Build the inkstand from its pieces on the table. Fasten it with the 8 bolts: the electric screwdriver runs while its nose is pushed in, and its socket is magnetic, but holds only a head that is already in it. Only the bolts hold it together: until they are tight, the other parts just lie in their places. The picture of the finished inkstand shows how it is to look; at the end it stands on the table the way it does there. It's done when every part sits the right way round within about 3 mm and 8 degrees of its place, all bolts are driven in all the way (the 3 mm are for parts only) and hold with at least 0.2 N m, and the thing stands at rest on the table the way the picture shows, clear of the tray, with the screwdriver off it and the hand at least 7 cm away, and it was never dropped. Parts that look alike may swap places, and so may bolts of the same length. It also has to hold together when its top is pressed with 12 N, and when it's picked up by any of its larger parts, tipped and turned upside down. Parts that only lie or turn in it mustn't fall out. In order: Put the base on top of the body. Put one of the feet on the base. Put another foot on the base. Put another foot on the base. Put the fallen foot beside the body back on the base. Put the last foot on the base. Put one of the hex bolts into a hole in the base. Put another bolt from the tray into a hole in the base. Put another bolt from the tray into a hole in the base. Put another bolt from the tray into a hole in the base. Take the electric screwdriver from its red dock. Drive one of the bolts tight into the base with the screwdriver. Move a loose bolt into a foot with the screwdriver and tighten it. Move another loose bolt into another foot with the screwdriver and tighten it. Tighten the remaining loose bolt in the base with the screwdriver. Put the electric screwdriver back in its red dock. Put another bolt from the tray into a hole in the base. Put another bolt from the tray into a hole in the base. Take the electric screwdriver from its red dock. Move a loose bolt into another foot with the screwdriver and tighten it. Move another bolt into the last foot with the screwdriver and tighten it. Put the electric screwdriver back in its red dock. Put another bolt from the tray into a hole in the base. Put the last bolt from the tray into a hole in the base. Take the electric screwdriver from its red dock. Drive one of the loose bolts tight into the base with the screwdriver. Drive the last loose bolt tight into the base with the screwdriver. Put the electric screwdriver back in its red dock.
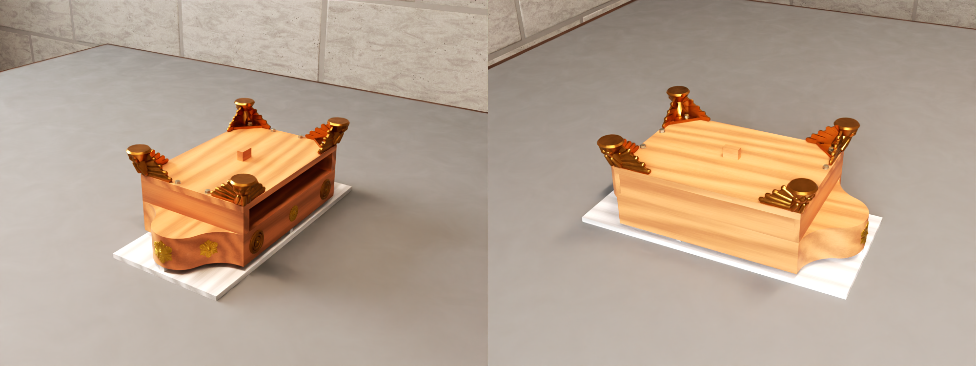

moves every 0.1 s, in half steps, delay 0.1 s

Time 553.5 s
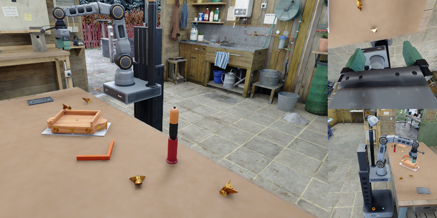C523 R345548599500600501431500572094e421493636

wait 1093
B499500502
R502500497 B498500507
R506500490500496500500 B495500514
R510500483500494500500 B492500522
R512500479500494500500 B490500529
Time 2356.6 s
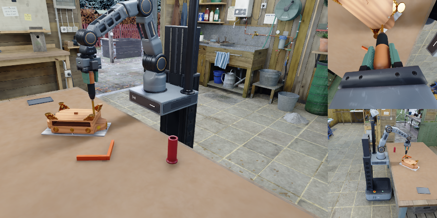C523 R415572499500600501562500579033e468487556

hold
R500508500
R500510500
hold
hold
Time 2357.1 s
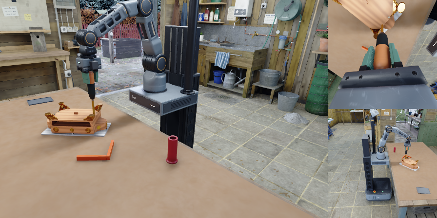C523 R415572499500600501562500579033e468487556

hold
hold
hold
hold
R500510500
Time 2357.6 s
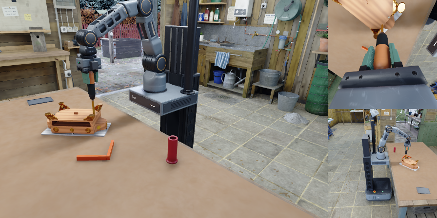C523 R415572499500600501562500579033e468487556

hold
R500508500
hold
R500508500
hold
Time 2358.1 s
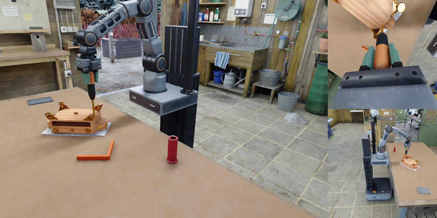C523 R415572499500600501562500579033e468487556

R500510500
hold
R500508500
hold
R500508500
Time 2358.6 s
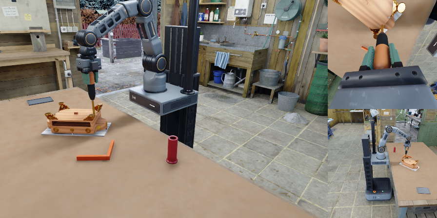C523 R415572499500600501562500579033e468487556

hold
R500510500
hold
R500508500
hold
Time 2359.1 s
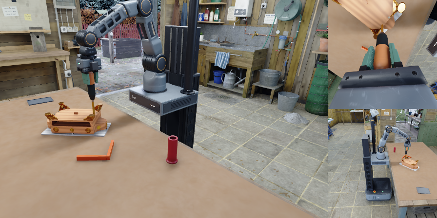C523 R415573499500600501562500579033e468487556

R500508500
hold
hold
R500510500
hold
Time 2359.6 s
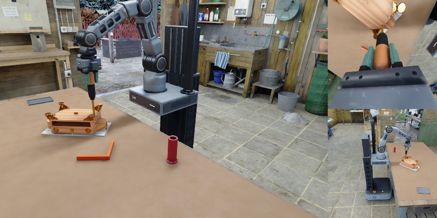C523 R415573499500600501562500579033e468487556

hold
R500508500
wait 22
R500504500501498498500
R500500500501494498500
R500496500500492500500
R500494500500494500500
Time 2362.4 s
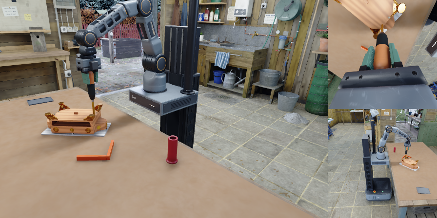C523 R415572499500600501559500581033e468487556

R500492500500496500500
R500488500
R500486500
hold
R500498500
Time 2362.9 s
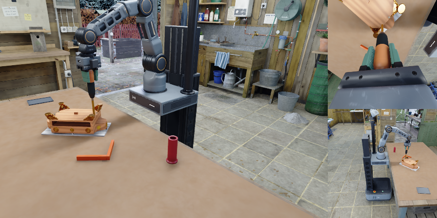C523 R415570499500600501558500582033e468487556

hold
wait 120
R500494500
R496488500
R483484501500502500500
R467482501500506500500
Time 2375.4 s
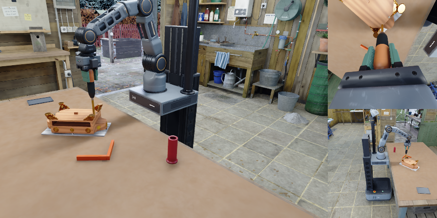C523 R414569499500600501558499581033e468487556

R446480500500510500500
R427480501500514500500
R408482501500516500500
R396486503500518500500
R389490503500520500500
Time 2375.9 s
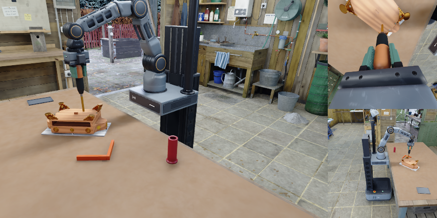C523 R397564499501600501567499575033e457492551

R389492503499520502500
R397496504499518502500
R411500505501516503500
R432508504502514501500
R452514502500510500500
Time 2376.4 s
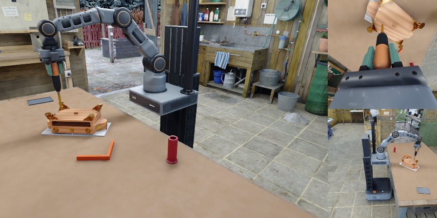C523 R371564500500600501578499563033e440505546

R473516502
R488514500499502502500
R498512499
R499508497
R500502500
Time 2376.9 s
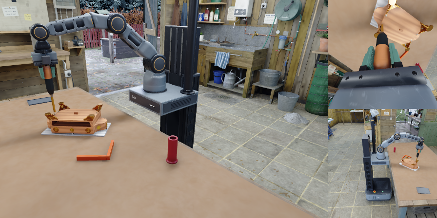C523 R366568500500600501580499560033e437508545

hold
hold
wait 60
R500500500
R501502498
R500504496
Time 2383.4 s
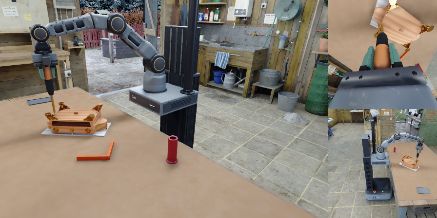C523 R366569500500600501580499560033e437508545

hold
R501500498
hold
R500500500
R500502500
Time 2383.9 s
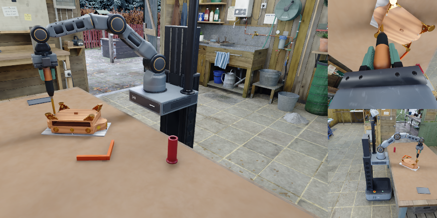C523 R366570500500600501580499560033e437509544

hold
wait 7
R500502500
R500506500
R500508500
R500508500
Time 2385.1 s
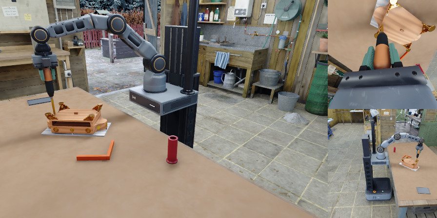C523 R366570500500600501580500560033e437509544

R500508500
R500508500
R500508500
R500510500
hold
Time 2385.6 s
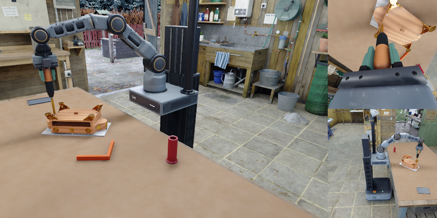C523 R366571500500600501580499560033e437509544

hold
R498508499
hold
R500510500
hold
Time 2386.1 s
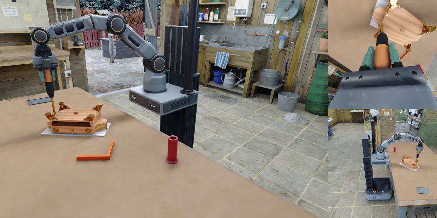C523 R366571500500600501580499560033e436509544

hold
R498508499
R498510499
hold
hold
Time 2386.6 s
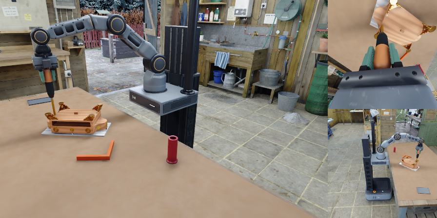C523 R366571500500600501580499560033e436509544

hold
R500510500
hold
hold
R498510499
